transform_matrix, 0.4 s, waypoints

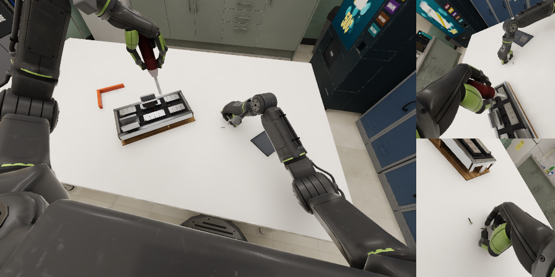R 566 17 1, 4 4 -100, 61 79 5, 4, tips 18 33 106, 18 60 108, 7 44 74, -10 40 66, -21 39 59. L 479 259 304, 1 4 -100, -64 77 3, 27, tips 16 -23 124, 24 -64 126, 6 -65 125, -10 -43 57, -22 -42 51. Base. Head 12 56. Camera 93 17 553, 55 11 -83, 21 -98 0
right matrix: -0.792 0.609 0.035 0.566 0.610 0.791 0.039 0.017 -0.004 0.053 -0.999 0.001; gripper: 0.004; thumb: 0.018 0.033 0.106; index: 0.018 0.060 0.108; middle: 0.007 0.044 0.074; ring: -0.010 0.040 0.066; little: -0.021 0.039 0.059
left matrix: -0.772 -0.636 0.007 0.479 -0.635 0.771 0.045 0.259 -0.034 0.030 -0.999 0.304; gripper: 0.027; thumb: 0.016 -0.023 0.124; index: 0.024 -0.064 0.126; middle: 0.006 -0.065 0.125; ring: -0.010 -0.043 0.057; little: -0.022 -0.042 0.051
base: 0.000 0.000 0.000
head: 0.207 0.971

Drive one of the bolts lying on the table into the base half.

right matrix: -0.792 0.609 0.035 0.566 0.610 0.792 0.039 0.017 -0.004 0.052 -0.999 -0.006; gripper: 0.005; index: 0.017 0.061 0.108; middle: 0.007 0.043 0.073; ring: -0.010 0.041 0.066
left matrix: -0.772 -0.636 0.007 0.479 -0.635 0.771 0.045 0.259 -0.034 0.030 -0.999 0.305; gripper: 0.012; thumb: 0.017 -0.037 0.121; index: 0.022 -0.056 0.123; middle: 0.006 -0.059 0.123; ring: -0.010 -0.043 0.055; little: -0.021 -0.041 0.051
